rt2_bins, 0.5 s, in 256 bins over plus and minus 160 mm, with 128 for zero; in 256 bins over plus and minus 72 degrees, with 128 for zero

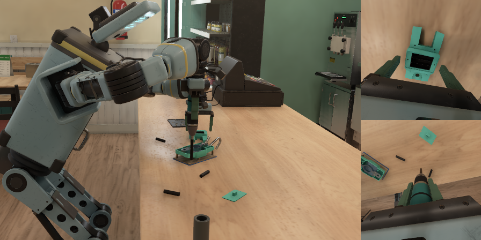R 456 -307 260, 0 0 -100, 1 -100 0, 37. L 558 271 45, 0 0 -100, -100 8 0, 102. Base. Camera 294 -1575 578, 9 96 -26, 100 -9 2

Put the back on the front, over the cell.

0 128 128 128 128 128 128 255 127 128 111 127 128 129 18 128 128 128
